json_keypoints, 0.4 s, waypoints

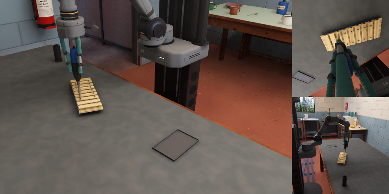R 565 10 177, -1 0 -100, 4 -100 -1, 35. Base. Camera 1081 915 612, -62 -61 -49, -71 71 1
{"arm": {"points": [566.5, 9.3, 297.1, 564.1, 37.1, 177.2, 566.3, -17.3, 177.0]}, "base": [0.0, 0.0, 0.000]}

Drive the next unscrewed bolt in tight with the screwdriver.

{"arm": {"points": [564.7, 1.3, 309.7, 563.2, 22.2, 189.9, 564.4, -18.1, 189.6]}}
